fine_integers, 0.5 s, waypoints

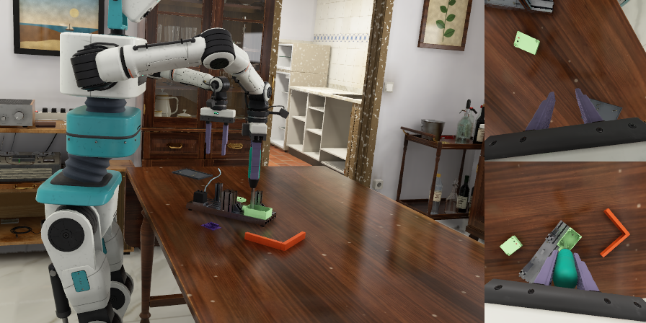R 499 3 919, 1 0 -100, 0 -100 0, 37. L 390 400 905, 0 0 -100, -97 25 0, 50. Base. Camera 319 -1539 1292, 9 97 -21, 99 -8 7
49936,349,91874,-31405,12,-163,3667,39020,40033,90481,-19197,24846,-69,4983,0,0,0

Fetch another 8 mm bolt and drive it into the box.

49930,366,91471,-31403,15,-203,40,39022,40020,90562,-19199,24855,-78,4983,-7,7,0
